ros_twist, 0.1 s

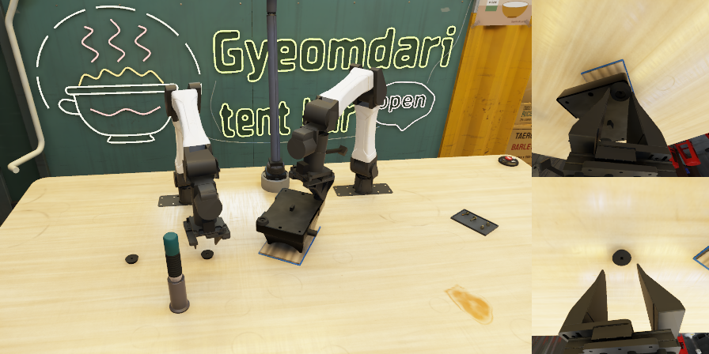R 357 -240 48, 11 2 -99, -21 98 0, 52. L 263 92 123, 6 -9 -99, 87 49 1, 33. Camera 1266 -185 761, -86 10 -49, 12 99 1

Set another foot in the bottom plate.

right_twist: {linear: {x: 0.000, y: 0.000, z: 0.000}, angular: {x: 0.00, y: 0.00, z: 0.00}}
right_gripper: {position: 0.052}
left_twist: {linear: {x: 0.000, y: 0.000, z: -0.012}, angular: {x: 0.02, y: 0.02, z: 0.00}}
left_gripper: {position: 0.029}
